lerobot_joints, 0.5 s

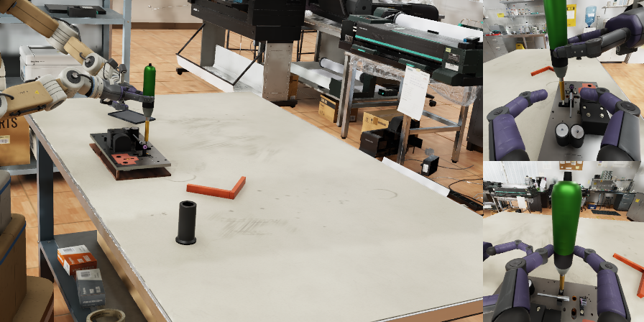R joints 39 21 -61 98 8 -35 131, 566 -28 959, 84 50 -22, 51 -86 0, 27, tips 0 -22 145, 0 22 146. L joints 51 31 -78 81 -1 10 145, 534 26 909, 50 -85 -18, -86 -51 0, 47, tips 0 32 130, 0 -31 131. Torso joints 488. Base. Camera 753 -1971 1457, 5 94 -33, 100 -2 8
{"right_j1.pos": 39.0, "right_j2.pos": 21.2, "right_j3.pos": -60.5, "right_j4.pos": 97.9, "right_j5.pos": 7.9, "right_j6.pos": -35.3, "right_j7.pos": 131.3, "right_grip.pos": 21, "right_thumb_x.pos": 0.0, "right_thumb_y.pos": -21.5, "right_thumb_z.pos": 145.3, "right_index_x.pos": 0.0, "right_index_y.pos": 21.9, "right_index_z.pos": 145.8, "left_j1.pos": 51.2, "left_j2.pos": 31.0, "left_j3.pos": -77.5, "left_j4.pos": 80.6, "left_j5.pos": -1.4, "left_j6.pos": 10.2, "left_j7.pos": 145.2, "left_grip.pos": 37, "left_thumb_x.pos": 0.0, "left_thumb_y.pos": 32.3, "left_thumb_z.pos": 130.2, "left_index_x.pos": 0.0, "left_index_y.pos": -31.2, "left_index_z.pos": 130.6, "t1.pos": 487.6, "forward.pos": 0.0, "left.pos": 0.0, "turn_left.pos": 0.0}

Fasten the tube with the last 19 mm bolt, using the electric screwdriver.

{"right_j1.pos": 39.2, "right_j2.pos": 20.9, "right_j3.pos": -60.3, "right_j4.pos": 98.0, "right_j5.pos": 7.6, "right_j6.pos": -35.7, "right_j7.pos": 131.3, "right_grip.pos": 10, "right_thumb_x.pos": 0.0, "right_thumb_y.pos": 6.7, "right_thumb_z.pos": 132.0, "right_index_x.pos": 0.0, "right_index_y.pos": -18.1, "right_index_z.pos": 124.3, "left_j1.pos": 51.2, "left_j2.pos": 31.1, "left_j3.pos": -77.5, "left_j4.pos": 80.6, "left_j5.pos": -1.4, "left_j6.pos": 10.2, "left_j7.pos": 145.2, "left_grip.pos": 37, "left_thumb_x.pos": 0.0, "left_thumb_y.pos": 32.3, "left_thumb_z.pos": 130.1, "left_index_x.pos": 0.0, "left_index_y.pos": -31.2, "left_index_z.pos": 131.1, "t1.pos": 487.7, "forward.pos": -0.1, "left.pos": 0.2, "turn_left.pos": 0.0}
